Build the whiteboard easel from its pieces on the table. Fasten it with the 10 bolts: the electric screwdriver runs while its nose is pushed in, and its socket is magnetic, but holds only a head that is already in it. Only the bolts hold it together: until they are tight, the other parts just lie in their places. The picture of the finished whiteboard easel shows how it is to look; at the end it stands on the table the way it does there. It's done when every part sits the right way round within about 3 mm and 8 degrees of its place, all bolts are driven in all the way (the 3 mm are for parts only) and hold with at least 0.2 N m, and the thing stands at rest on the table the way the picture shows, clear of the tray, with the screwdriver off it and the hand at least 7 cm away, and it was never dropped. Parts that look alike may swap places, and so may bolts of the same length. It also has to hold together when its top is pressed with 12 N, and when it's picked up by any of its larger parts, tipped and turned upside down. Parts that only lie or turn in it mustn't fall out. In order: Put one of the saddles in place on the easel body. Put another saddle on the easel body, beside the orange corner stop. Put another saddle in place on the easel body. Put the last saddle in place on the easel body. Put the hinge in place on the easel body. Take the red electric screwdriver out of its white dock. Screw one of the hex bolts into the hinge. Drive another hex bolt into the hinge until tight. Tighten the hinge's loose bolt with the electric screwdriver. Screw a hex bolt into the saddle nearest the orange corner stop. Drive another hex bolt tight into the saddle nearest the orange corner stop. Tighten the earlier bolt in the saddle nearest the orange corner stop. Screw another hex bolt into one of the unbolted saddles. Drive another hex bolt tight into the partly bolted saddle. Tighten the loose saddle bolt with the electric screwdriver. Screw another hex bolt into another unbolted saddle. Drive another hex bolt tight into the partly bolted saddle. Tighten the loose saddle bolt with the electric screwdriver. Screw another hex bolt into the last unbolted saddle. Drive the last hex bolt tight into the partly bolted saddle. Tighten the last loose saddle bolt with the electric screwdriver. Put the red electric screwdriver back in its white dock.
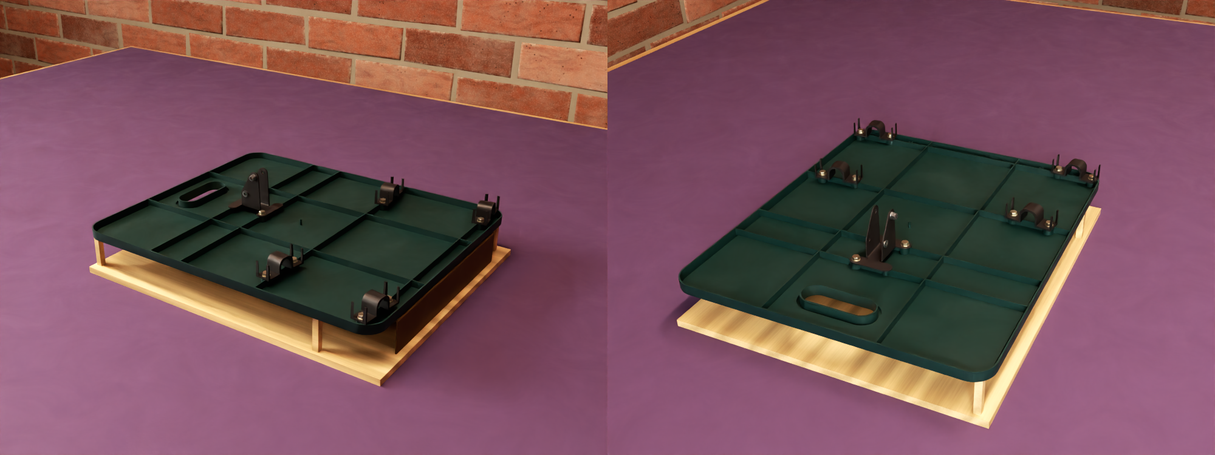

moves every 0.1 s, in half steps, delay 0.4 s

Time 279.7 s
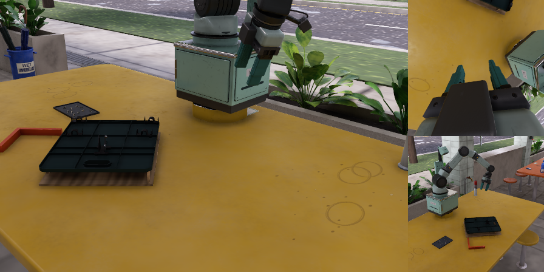C523 R530557478478593530456463582058e539459529

R575500504499452486500
R575500504501454487500
R577500505501452487500
R574500506498452487500
R574498506498452487500
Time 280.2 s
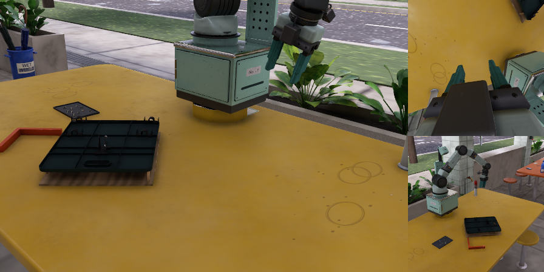C523 R550557479479596520420472553058e543457534

R574498506500452488500
R576500507500452488500
R577502508500452488500
R576502507500452488500
R577500505500452488500
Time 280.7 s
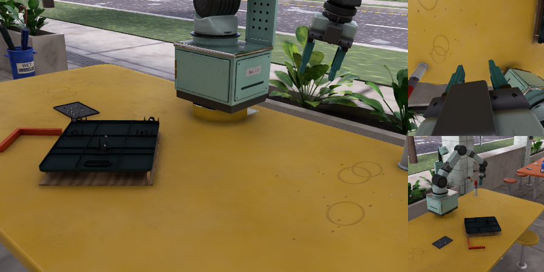C523 R568557481483598512403481516058e546457535

R575500504497452489500
R575502504497452489500
R580502504497452489500
R580504504498454492500
R586508506498458492500
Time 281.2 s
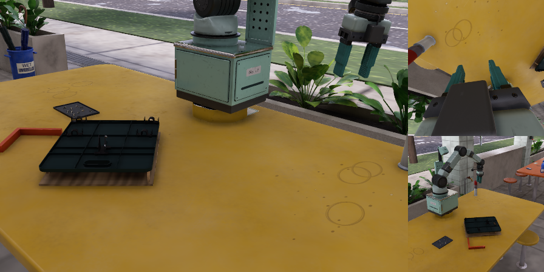C523 R591557482490599505406492467058e551460535

R591512505498464492500
R597514506498468492500
R598516509499476494500
R587518507498486496500
R574520506499492497500
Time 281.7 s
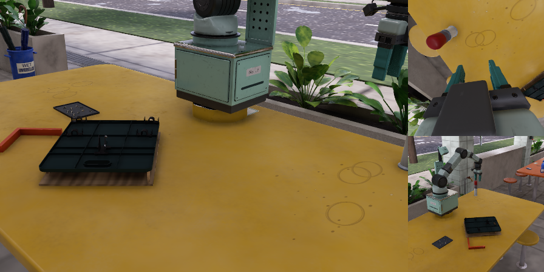C523 R614558484497600501427498432058e559468532

R547522503
R527522502
R510512499498500499500
hold
hold
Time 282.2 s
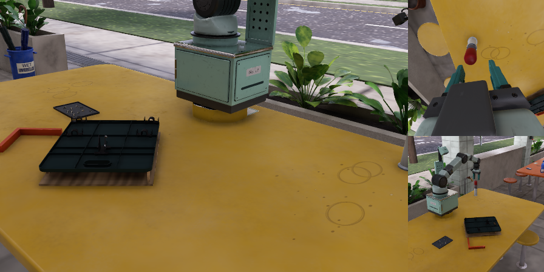C523 R635563485500600500437500423058e571484531

hold
hold
hold
hold
hold
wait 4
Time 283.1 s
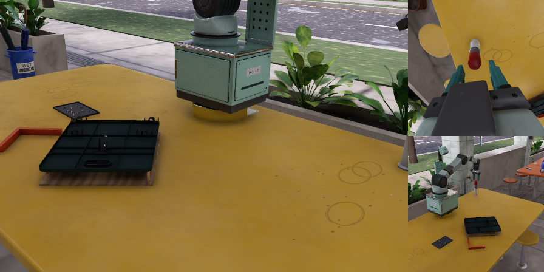C523 R636565485500600499437500423058e572485531

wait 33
R500502500
R502520504
R503544507
R503564507
R502570501
R500558500
R500540500
R500526500
R500516500500500500460
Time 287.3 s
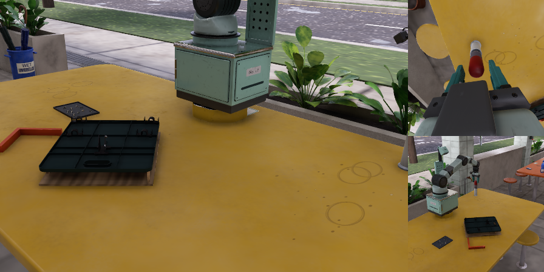C523 R637577486500600500437500423058e574490530

R498506499500500500460
R500502500500500500460
R500500500500500500460
R500500500500500500490
R500500500500500500490
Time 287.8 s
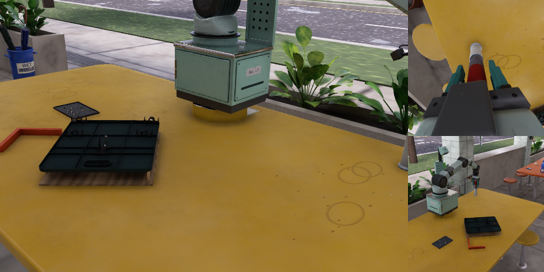C523 R637584486500600500437500423045e575494530

R500500500500500500490
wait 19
R500494500
R502486501
R500468500
R500450500
R498426499
R500406500
R495396497
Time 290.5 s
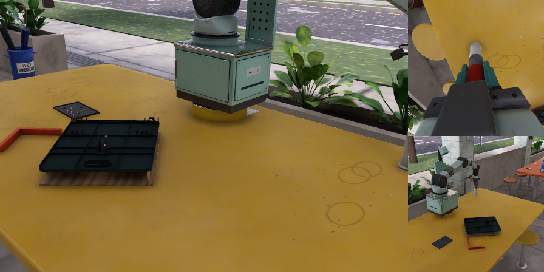C523 R637582486500600500437500423035e574492530

R488394497
R457414485500502500500
R425442470500504500500
R401468458500508500500
R397480458500512500500
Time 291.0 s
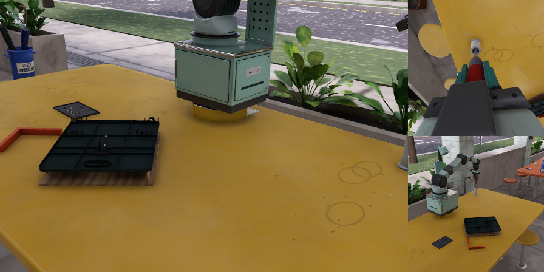C523 R635560486500600499437500423035e570481533

R397486458501516503500
R399490459501518503500
R404494462500520500500
R405496463500524500500
R408496462500526500500
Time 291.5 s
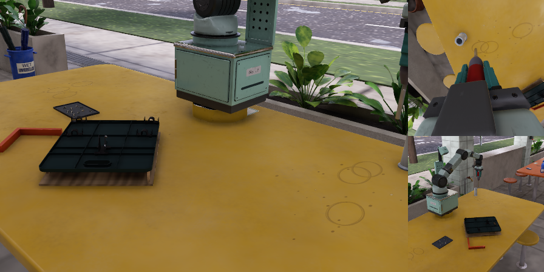C523 R613548477500600499431500427035e554467531

R407494461500528500500
R408494462500532500500
R408492462500534500500
R410492463500534500500
R409492465500534500500
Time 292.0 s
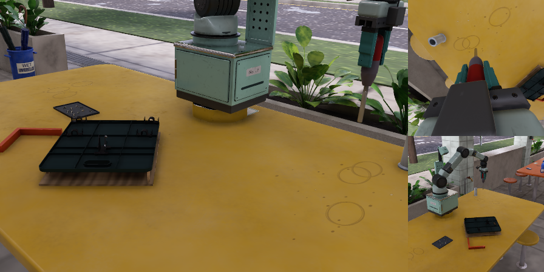C523 R587547467500600499417500444035e541460529

R405492463499534502500
R407494464499532502500
R408494467500532500500
R407494471500534500500e473502490
R406494477500534500500
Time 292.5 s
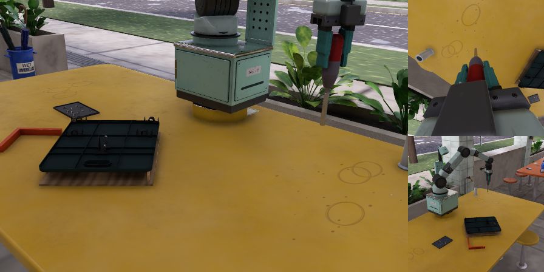C523 R562546457500600499404500473035e531458527

R400496483500534500500
R404496488500534500500
R406496492500534500500
R409496495500532500500
R404496499500534500500
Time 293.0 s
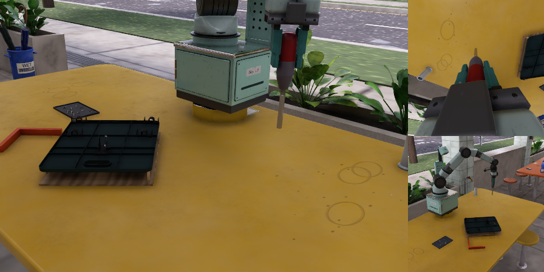C523 R537545449500600500400500504035e522458525

R404498507500534500500
R406498512500532500500
R401496519501534503500
R405496524502534501500
R406498527500534500500
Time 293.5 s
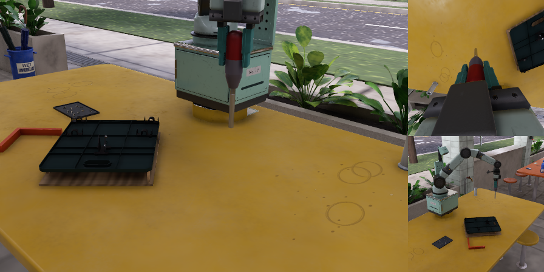C523 R511544448500600500406500535035e513457525

R407498529500534500500
R407498532500534500500
R409498533500532500500
R406498534499534502500
R406498534499534502500
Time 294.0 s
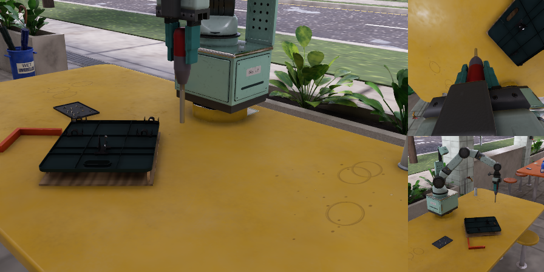C523 R485544454500600500422500563035e504455527

R405498533500534500500
R407498529500532500500
R404498530500534500500
R407498532500534500500
R413500538500534500500e469512497
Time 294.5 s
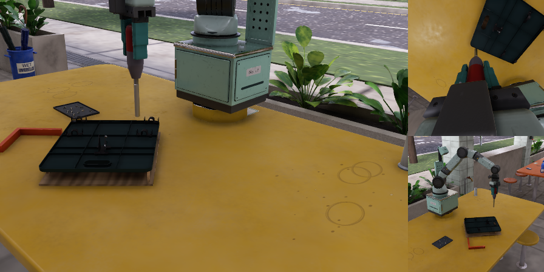C523 R460544463499600500445500584035e495454530

R418500541500534500500
R420502549500534500500
R420504557500532500500
R425506564500534500500
R429506569500534500500
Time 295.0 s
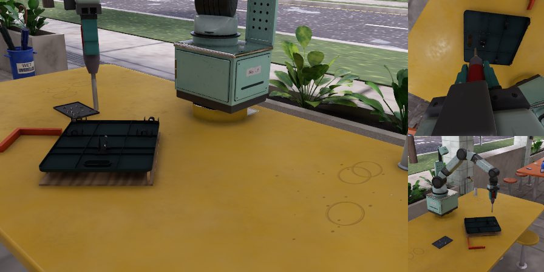C523 R436544472500600500475500597035e485457530

R432508576501534503500
R440512578502532501500
R448514581500534500500
R454518587500534500500
R464518586500532500500
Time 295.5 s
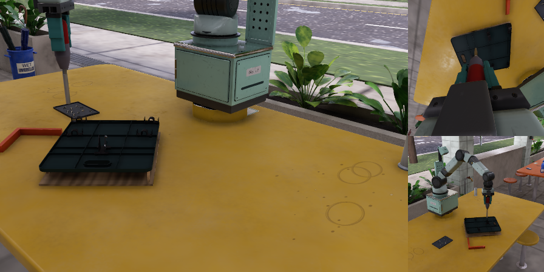C523 R415546489500600500506500600035e476458534

R466518589500534500500
R472518591500534500500
R477518594500534500500
R481518596502534501500
R482518597502532501500
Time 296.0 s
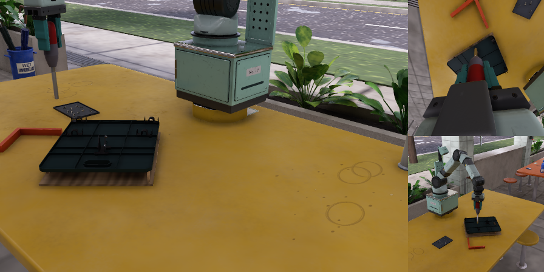C523 R403551511500600500537500593035e470457540

R482520594500530500500
R479520602500528500500
R480522601500526500500
R478522600500524500500
R477524601500520500500e463514526
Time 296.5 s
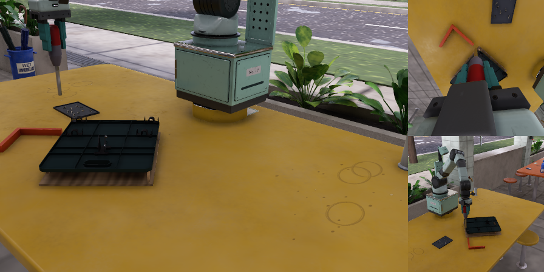C523 R397557537499600500564500577035e465455547

R479526602500516500500
R482526597500512500500
R482522594502510501500
R485520582
R489518564500502500500
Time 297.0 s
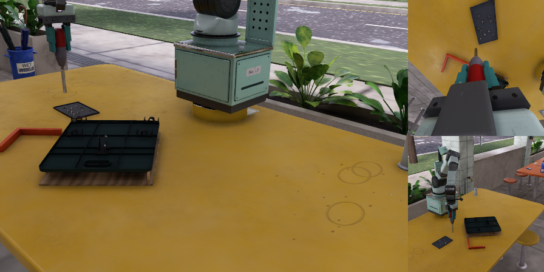C523 R391563564500600500579500561035e456458555

R493514545
R494510532
R496508521
R496506514
R499506506
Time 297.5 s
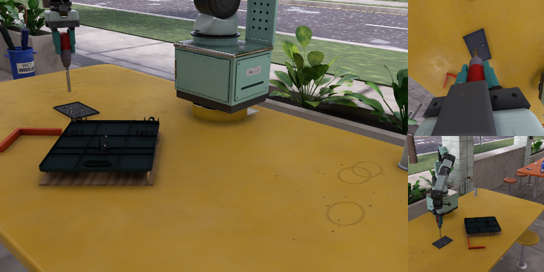C523 R387570586500600500583500556035e447461564

R499504502
R498504499
R498502499
hold
hold
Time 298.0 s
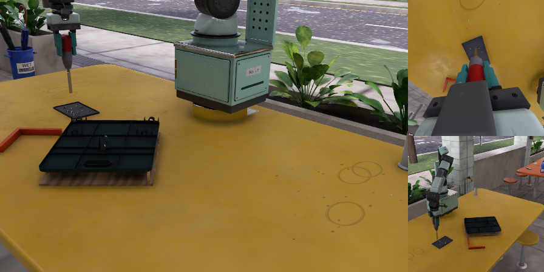C523 R386572590500600500583500556035e445462566

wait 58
R503500499500496500500
R507502500500490500500
R510502499501484498500
R512502500501482498500
R509500501500486500500
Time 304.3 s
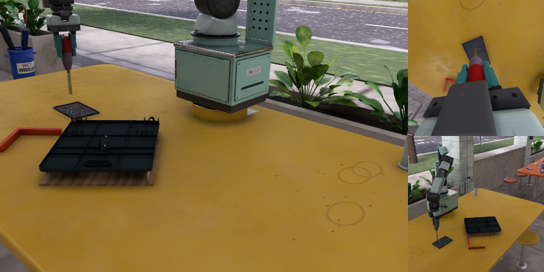C523 R386573590500600500582500557035e445463566

R506500501500488500500
R506500501500490500500
R504502500500494500500
R503500499500496500500
R503500499500496500500
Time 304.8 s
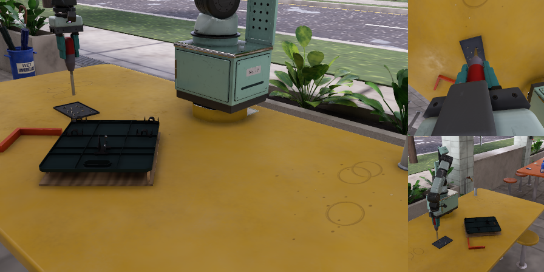C523 R389574590500600500573500568035e446462567

hold
hold
hold
hold
hold
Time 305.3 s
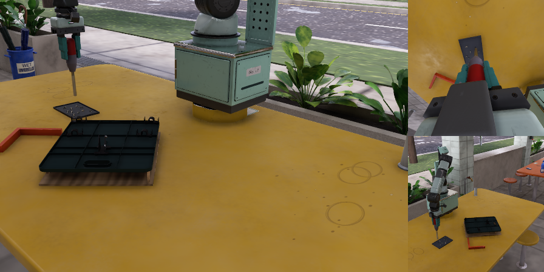C523 R390574590500600500570500571035e446461568

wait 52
R501504498
R502516497
R503526495
R501530494
R500528496
R501522498
R501512498
R501508498
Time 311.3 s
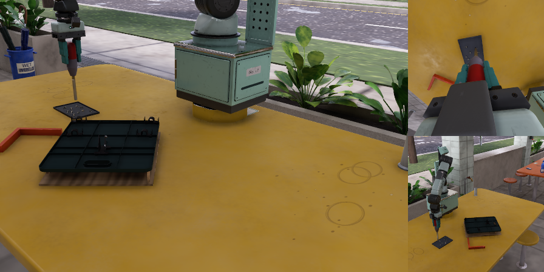C523 R390579589500600500570500571035e444463567

R500506500
hold
R501504503500490500500
R500504504500476500500
R499504509500462500500
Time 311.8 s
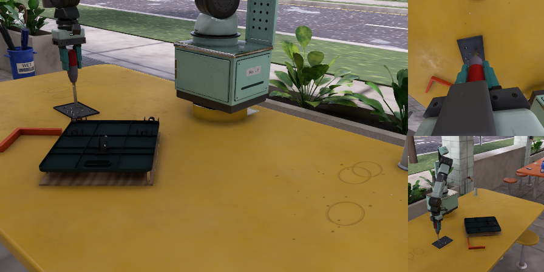C523 R390583588500600500570500571035e442466567

R500502512502450501500
R498502515502440501500
R497502517503432499500
R497502517501428498500
R497502517500426500500
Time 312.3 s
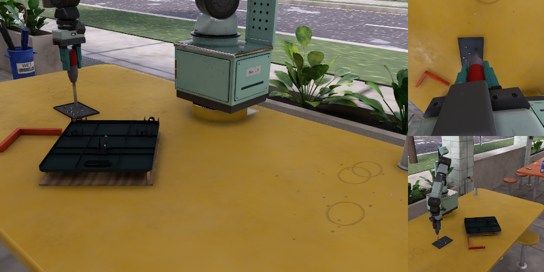C523 R390583590500600500550500587035e442465571

R497504517500424500500
R495504516502424501500
R496502514502428501500
R498502515502438501500
R499504513502448501500
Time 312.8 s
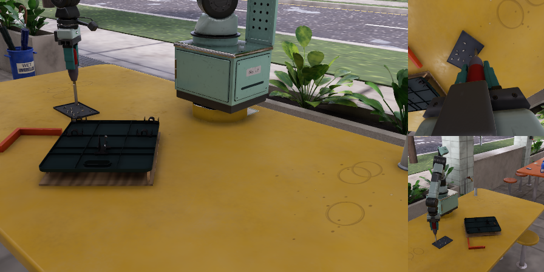C523 R389583594500600500487500599035e441464581

R498504511500456500500
R499500506500470500500
R501498503
R498494499504494498500
R494488494503494495500
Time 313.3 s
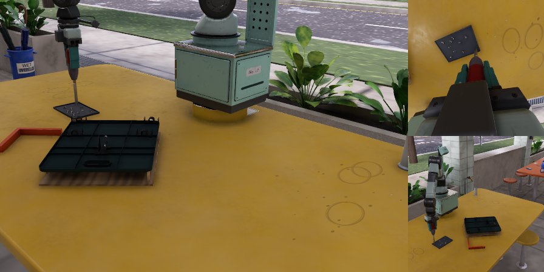C523 R388583597499600499437500578035e441463589

R484488483507486488500
R477492476513476480500
R470502465522466471500
R468508452530458467500
R474514439536456468500
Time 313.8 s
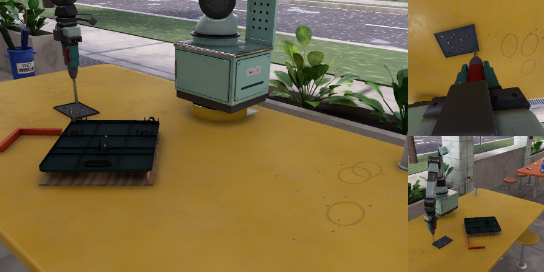C523 R386582596504600503429501571035e440464587

R484520434543458472500
R496526430547458477500
R505530435550460484500
R513534440548462490500
R522536445548464494500
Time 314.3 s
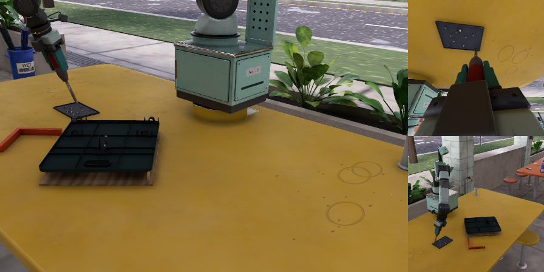C523 R380584583525590536410508542035e431484566

R524534454542470497500
R520530468532476501500
R516522482521484504500e529538450
R514516485517488503500
R511510490511492502500
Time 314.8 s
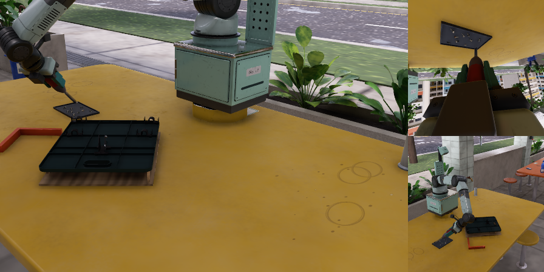C523 R384594567512562577401504512035e436504538

R507508493508494503500
R505506496506496501500
R504504498504498500500
R501502498
R499504497
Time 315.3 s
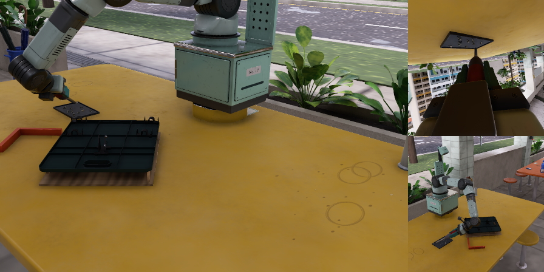C523 R387598564502551586400500502035e442511529

hold
hold
hold
hold
hold
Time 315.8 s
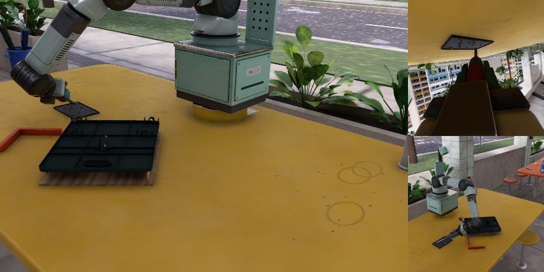C523 R387599563501549587400500501035e442513528

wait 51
R502498501
R501498506
R501498510
R501500514
R502502515
R502502515
R500504512
R499502509
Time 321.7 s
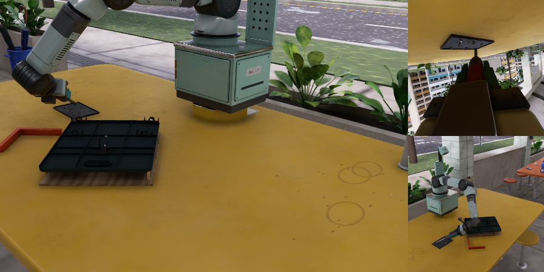C523 R388599565501549587400500501035e442512528

R501502506
R500500504
R500500504
R500500504
R500500504
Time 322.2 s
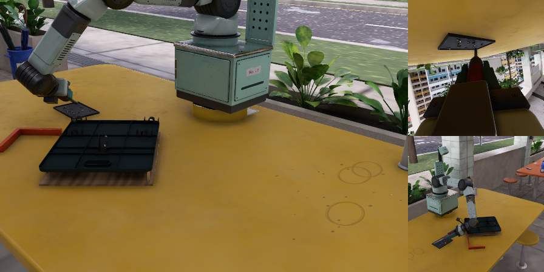C523 R388600568501549587400500501035e442512529

R500500504
R500500504499498497500
R501500503499492486500
R501500503500484474500
R499500502499482467500
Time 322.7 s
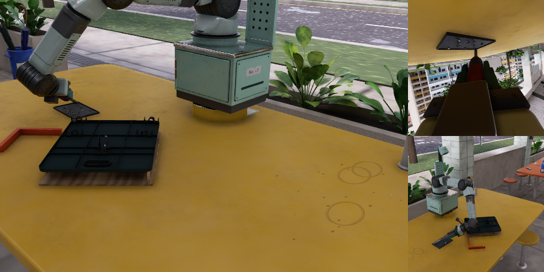C523 R388600569501549587400500501035e441512529

R499500502499482467500
R499500502498482468500
R501500503499480467500
R499500502499480467500
R499500502500484474500
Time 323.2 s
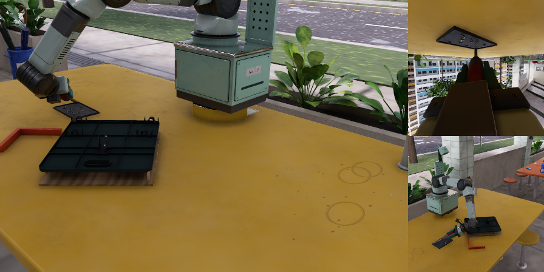C523 R388600569501549587403522489035e440511531

R501500503500498496500
R501500503500512519500
R501500503500518531500
R501500503501518533500
R502502501501518533500
